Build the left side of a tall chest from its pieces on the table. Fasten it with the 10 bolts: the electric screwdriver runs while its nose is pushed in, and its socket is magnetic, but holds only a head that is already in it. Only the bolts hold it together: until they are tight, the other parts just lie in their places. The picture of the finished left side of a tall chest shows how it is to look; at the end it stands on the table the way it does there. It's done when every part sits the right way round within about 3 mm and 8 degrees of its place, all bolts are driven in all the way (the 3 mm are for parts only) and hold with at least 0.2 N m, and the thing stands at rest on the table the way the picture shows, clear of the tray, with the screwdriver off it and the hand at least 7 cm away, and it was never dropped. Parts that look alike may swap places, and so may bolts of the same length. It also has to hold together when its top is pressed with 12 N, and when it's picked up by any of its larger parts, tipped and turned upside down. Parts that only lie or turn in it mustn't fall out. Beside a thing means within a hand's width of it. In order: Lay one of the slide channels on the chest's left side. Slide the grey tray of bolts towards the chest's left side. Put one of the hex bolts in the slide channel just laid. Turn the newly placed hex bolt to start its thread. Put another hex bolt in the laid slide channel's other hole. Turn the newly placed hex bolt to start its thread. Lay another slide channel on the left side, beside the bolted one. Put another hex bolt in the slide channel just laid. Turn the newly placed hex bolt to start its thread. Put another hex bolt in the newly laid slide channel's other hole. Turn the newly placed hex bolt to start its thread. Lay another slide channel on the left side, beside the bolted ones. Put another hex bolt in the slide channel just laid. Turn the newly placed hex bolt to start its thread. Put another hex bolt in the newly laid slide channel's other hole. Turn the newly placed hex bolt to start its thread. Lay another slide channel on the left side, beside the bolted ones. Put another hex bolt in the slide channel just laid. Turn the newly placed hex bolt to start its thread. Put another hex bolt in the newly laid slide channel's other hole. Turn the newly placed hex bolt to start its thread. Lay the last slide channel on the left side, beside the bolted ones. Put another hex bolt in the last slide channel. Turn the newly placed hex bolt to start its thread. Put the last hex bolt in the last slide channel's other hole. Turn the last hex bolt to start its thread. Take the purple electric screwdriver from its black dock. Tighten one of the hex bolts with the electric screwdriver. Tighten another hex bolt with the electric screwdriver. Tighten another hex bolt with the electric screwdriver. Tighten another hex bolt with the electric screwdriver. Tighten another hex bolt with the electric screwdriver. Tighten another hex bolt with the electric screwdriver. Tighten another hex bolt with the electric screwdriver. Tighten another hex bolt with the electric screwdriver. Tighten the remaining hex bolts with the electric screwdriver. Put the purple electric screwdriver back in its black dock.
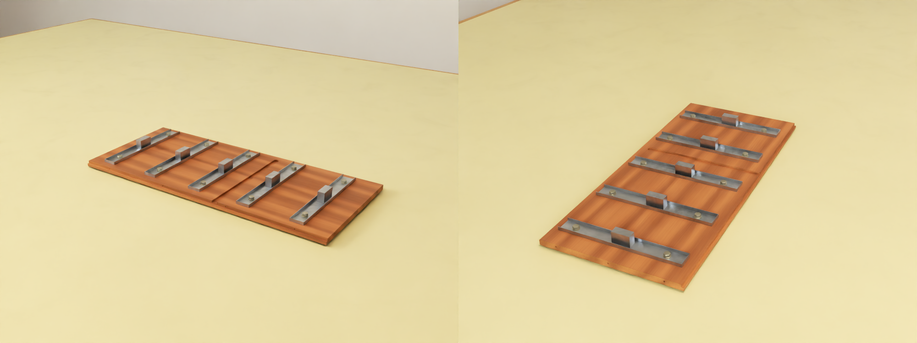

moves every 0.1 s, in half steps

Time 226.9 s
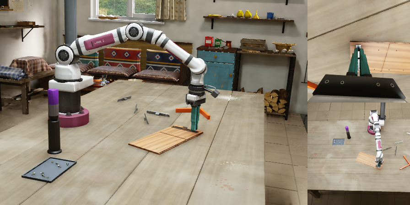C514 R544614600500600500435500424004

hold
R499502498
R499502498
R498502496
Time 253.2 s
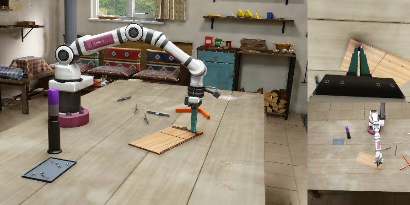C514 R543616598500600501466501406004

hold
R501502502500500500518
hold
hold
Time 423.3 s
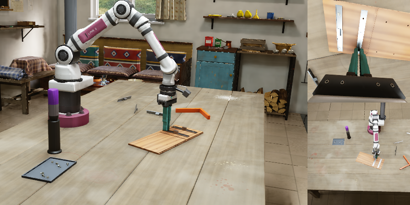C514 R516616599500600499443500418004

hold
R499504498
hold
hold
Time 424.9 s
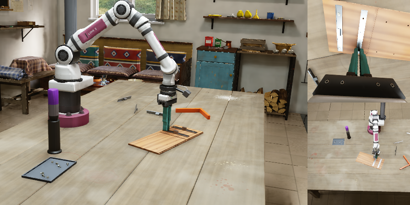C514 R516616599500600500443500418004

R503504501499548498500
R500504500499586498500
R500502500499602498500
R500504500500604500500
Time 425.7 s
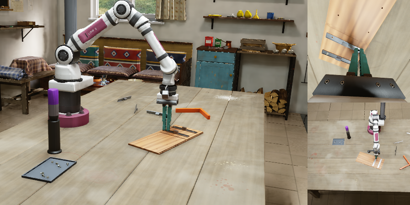C514 R516616599500600499407501536004

R500504500500604500500
R500504500502604499500
R498504501502604499500
R498504501500604500500
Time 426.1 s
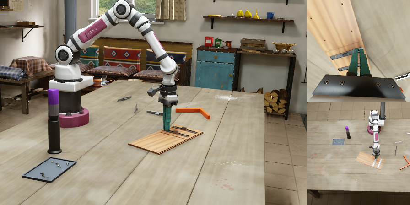C514 R516616599501600500459501591004

R498504501500606500500
R498504501500604500500
R498504501500604500500
R498504501500604500500
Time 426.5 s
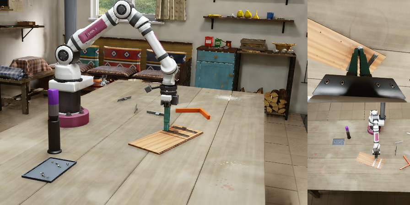C514 R516616598501600498536501593004

R498504501502606499500
R498504501502606499500
R498504501500604500500
R498504501500604500500
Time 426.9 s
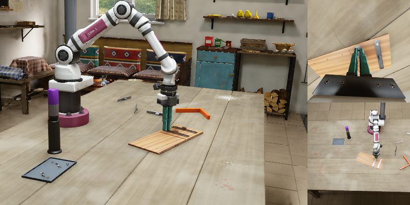C514 R516616598500600498592501539004

R498504501502604499500
R498504501502606499500
R498504501500606500500
R498504501500604500500
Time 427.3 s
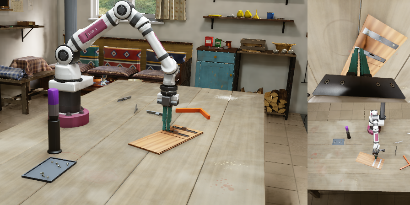C514 R515616599499600499592500462004

R499504503500604500500
R499504503500604500500
R499504503500604500500
R500504500500604500500
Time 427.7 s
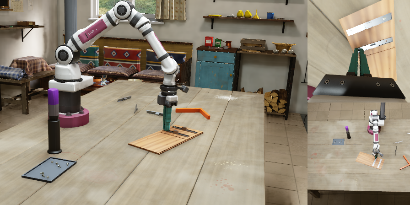C514 R515616599499600500538500408004

R500504500500604500500
R500504500499596498500
R500504500499558498500
hold
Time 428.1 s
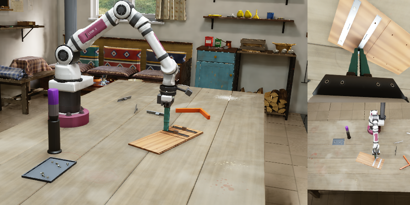C514 R515616599499600500476500403004

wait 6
R500502500
R500500500500500500515
R500500500500500500507
hold
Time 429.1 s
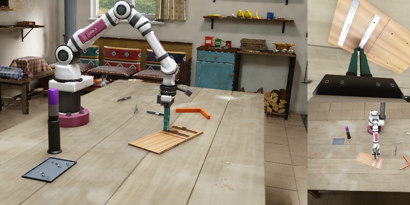C514 R516616599499600500474500403012

hold
R500500500500490500500
R500500500500448500500
R502500499500408500500
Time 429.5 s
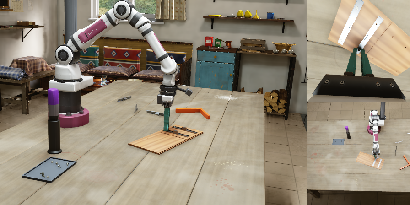C514 R515616599499600500491500400011

R500500500500394500500
R501500502500392500500
R500500500500390500500
R500500500500390500500
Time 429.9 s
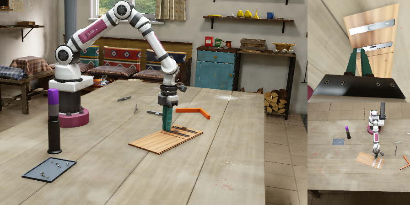C514 R515616599500600499567500426011

R500500500500390500500
R500500500500390500500
R500500500500390500500
R500500500500390500500
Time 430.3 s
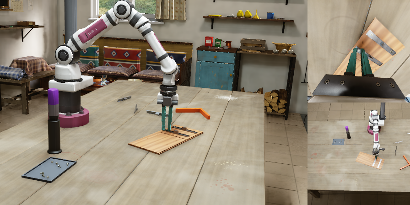C514 R516616599501600499600499500011

R500500500500390500500
R500500500500390500500
R500500500498390501500
R500500500498390501500
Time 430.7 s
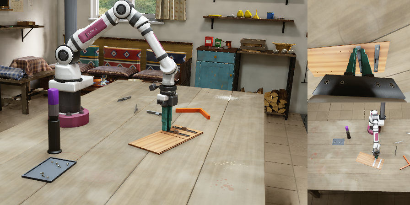C514 R516616598501600499567500575011

R498500501500390500500
R498498501500390500500
R500498500500390500500
R501500497500392500500
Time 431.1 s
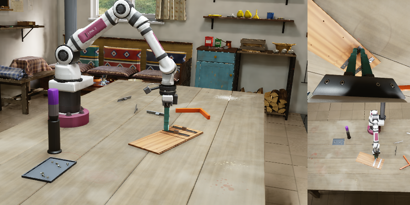C514 R516615599502600500489500599011

R499500498498392501500
R500500500498400501500
R500500500500440500500
R500500500500480500488
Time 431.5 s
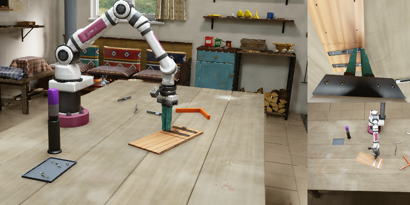C514 R516616599501600501430500571011

hold
hold
hold
hold
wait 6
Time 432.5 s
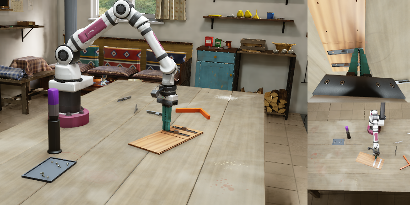C514 R516615599501600501429500570004

R500502500500520500500
R500502500500560500500
R500504500502588499500
R500504500503598501500
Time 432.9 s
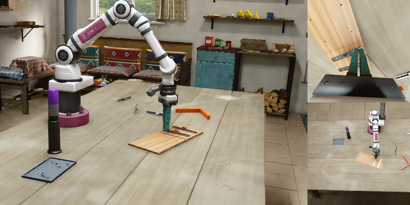C514 R516615599502600501461500592004

R500504500503600501500
R500504500500600500500
R500504500500602500500
R500504500503602501500
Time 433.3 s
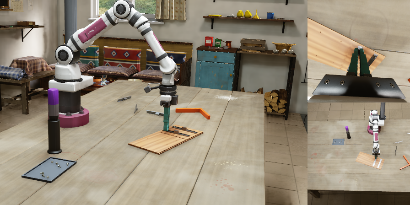C514 R516616598502600500535499594004

R500504500503600501500
R500504500502600499500
R500504500500602500500
R500504500501602502500
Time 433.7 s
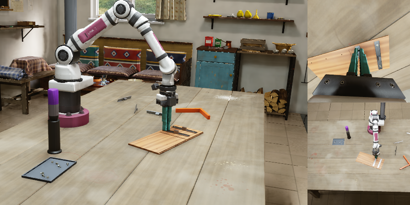C514 R516616598502600500590498544004

R500504500502600499500
R500504500502600499500
R498504501502600499500
R498504501500600500500
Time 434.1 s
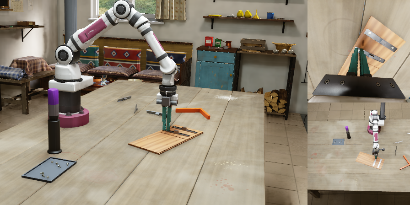C514 R515616599502600500595498470004

R498504501501602502500
R498504501503602501500
R498504501502600499500
R498506501502600499500
